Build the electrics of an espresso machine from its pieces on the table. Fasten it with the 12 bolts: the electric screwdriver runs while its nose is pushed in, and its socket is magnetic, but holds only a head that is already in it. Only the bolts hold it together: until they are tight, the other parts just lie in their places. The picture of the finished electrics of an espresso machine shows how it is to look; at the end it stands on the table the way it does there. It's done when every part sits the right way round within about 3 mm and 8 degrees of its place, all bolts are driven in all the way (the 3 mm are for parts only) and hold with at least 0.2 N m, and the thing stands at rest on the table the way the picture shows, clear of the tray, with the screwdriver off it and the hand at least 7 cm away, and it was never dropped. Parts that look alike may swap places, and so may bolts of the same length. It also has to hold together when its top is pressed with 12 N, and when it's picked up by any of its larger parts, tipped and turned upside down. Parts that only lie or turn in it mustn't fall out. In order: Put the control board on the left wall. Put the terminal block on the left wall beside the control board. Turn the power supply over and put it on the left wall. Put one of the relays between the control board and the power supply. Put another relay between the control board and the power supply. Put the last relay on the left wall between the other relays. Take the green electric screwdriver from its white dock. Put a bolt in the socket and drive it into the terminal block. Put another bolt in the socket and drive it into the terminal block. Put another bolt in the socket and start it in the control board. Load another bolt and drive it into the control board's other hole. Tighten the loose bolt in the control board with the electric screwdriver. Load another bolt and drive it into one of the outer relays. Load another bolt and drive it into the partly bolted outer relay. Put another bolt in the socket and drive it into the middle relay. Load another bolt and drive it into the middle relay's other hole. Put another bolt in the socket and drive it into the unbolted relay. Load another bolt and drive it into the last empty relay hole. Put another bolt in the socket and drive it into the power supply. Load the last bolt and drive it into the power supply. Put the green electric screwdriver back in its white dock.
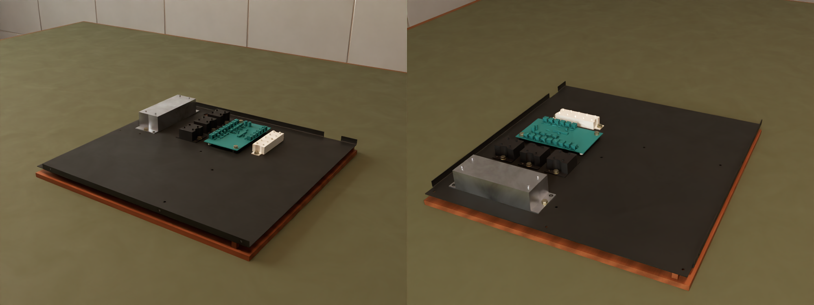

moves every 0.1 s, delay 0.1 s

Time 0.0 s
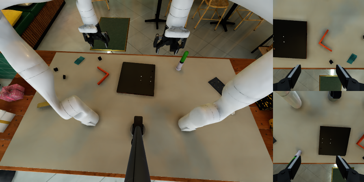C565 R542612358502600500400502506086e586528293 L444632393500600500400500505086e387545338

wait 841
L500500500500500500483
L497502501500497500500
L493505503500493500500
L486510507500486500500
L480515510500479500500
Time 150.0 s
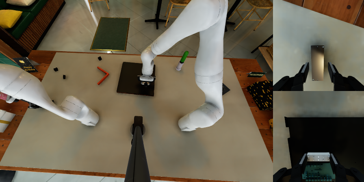C565 R521697363502600500401502512056e552550336 L331692319499600501476499597050e369544312

hold
hold
hold
R500501500
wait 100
L501503500
R500500500500499500516 L502506499
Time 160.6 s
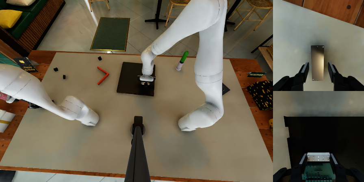C565 R521698363502600500401502512056e552550336 L331692319499600501476499597050e369544312

L503510499499499500500
R500500500500500500500 L503512499
L503514499
L502513499
L501509500
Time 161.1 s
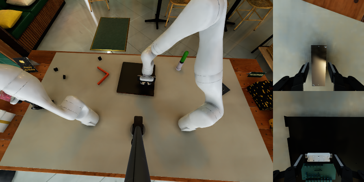C565 R521698363502600500401502512073e552550337 L332698318499600500475500597050e366547314

R500499500 L501505500500500500460
R500498500 L499501500500500500460
R500496500 L500501500500500500460
R500492500 L500500500
R499487500 L501500499500500500465
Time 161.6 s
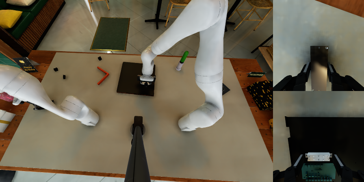C565 R521697363502600500401502512073e553550336 L333700318499600500476500597036e363548314

R499483500
R500482500e506491488
R500484501
R500489500
R501494500
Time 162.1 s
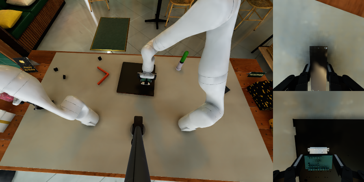C565 R521689363501600500401501512073e556545331 L333700318499600500476500597035e363548314

hold
hold
hold
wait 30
L500496500
L501492501
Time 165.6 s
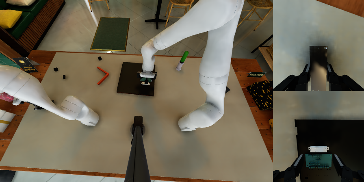C565 R521687363502600500401502512073e557545330 L333700318499600500476500597035e363548314

L503484506500500499500
L509479513499500497500
L515477522499500495500
L521480528499500493500
L527484534499500492500
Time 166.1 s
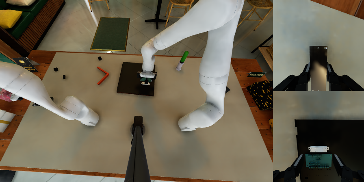C565 R521687363502600500401502512073e557545330 L337692323503600500475501597035e371544316

L531487538499500491500
L534489539499500490500
L534490539499500490500
L536494538499500489500
L537496536499500489500
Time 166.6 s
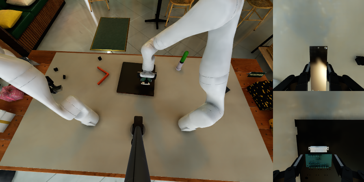C565 R521687363502600500401502512073e557545330 L354685343519598498476507597035e378543325

L537497533499500489500e496508514
L538497532499500489500
L539497531499500489500
R500500500500501500478 L542497531500500488500
R500499501500503502500 L543498528500500488500
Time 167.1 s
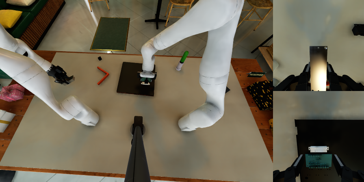C565 R521687363502600500401502512073e557545330 L375683361538592495478514597035e378547334

R501497502500507506500 L545499524499500488500
R503494503499513511500 L546499523499500489500
R503491504498518515500 L547499521499500488500
R503490505497520517500 L548499519499500488500
R503489504495520517500 L548498519499499488500
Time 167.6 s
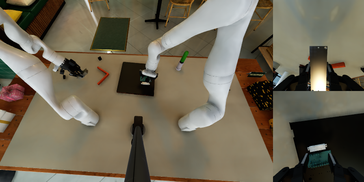C565 R522685364487599500405488530051e567542331 L399682375557582493482521596035e377553344

R504489505494519517500 L548496516499499488500e495512513
R504490505494518516500 L548495512499500488500
R504491504493518516500 L549494508500500488500
R503491503491517517500 L551493506499499488500
R503490504490517517500 L551493505499499489500
